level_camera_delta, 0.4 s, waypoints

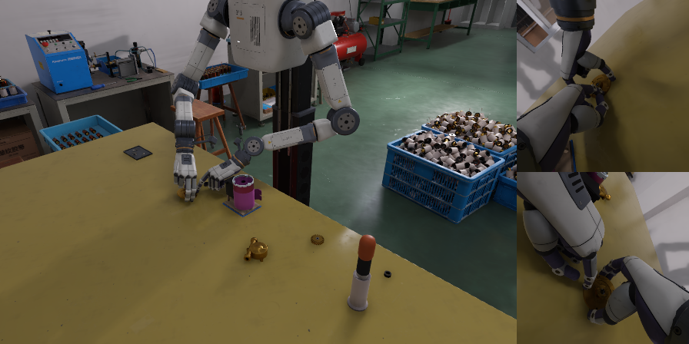R -264 695 1061, -19 98 -9, 29 -3 -96, 66, tips 15 6 125, 24 87 126, 6 88 125, -10 42 56, -21 42 51. L -175 715 1087, -26 96 -10, 88 28 39, 0, tips 32 -78 94, 29 -108 122, 5 -40 64, -9 -38 59, -22 -38 54. Base. Camera 712, -1 50 86, 100 2 0

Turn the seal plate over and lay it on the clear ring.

R499488499500500500485t501511499i499496500m500495500r500501499l501499501 L528468512500500498500t500500500i500499499m500500500r500500500l500500500 B500500500
